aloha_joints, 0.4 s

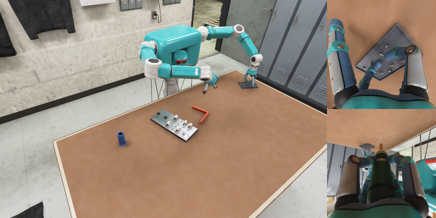R joints 86 51 -79 91 -41 55 64, 464 -47 245, -20 73 -65, -86 19 48, 27, tips 0 -22 122, 22 0 122, 0 19 123, -19 0 122. L joints 64 79 -89 82 -82 60 67, 450 521 27, -1 0 -100, 59 81 -1, 11, tips 0 17 110, 86 0 116, 0 -8 110, -90 0 114. Torso joints 416. Base. Camera 1071 -954 895, -60 48 -65, 63 78 0
[1.110, 1.386, -1.546, 1.426, -1.424, 1.045, 1.177, 0.09, 0.000, 0.017, 0.110, 0.086, 0.000, 0.116, 0.000, -0.008, 0.110, -0.090, 0.000, 0.114, 1.504, 0.897, -1.374, 1.580, -0.719, 0.966, 1.112, 0.22, 0.000, -0.022, 0.122, 0.022, 0.000, 0.122, 0.000, 0.019, 0.123, -0.019, 0.000, 0.122, 0.416, 0.000, 0.000, 0.000]

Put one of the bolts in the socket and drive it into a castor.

[1.110, 1.384, -1.546, 1.426, -1.425, 1.045, 1.178, 0.09, 0.000, 0.017, 0.110, 0.086, 0.000, 0.116, 0.000, -0.008, 0.109, -0.090, 0.000, 0.114, 1.500, 0.890, -1.368, 1.572, -0.713, 0.965, 1.105, 0.10, 0.000, 0.009, 0.101, -0.021, 0.001, 0.085, 0.002, -0.024, 0.086, 0.022, 0.001, 0.085, 0.416, 0.000, 0.000, 0.000]
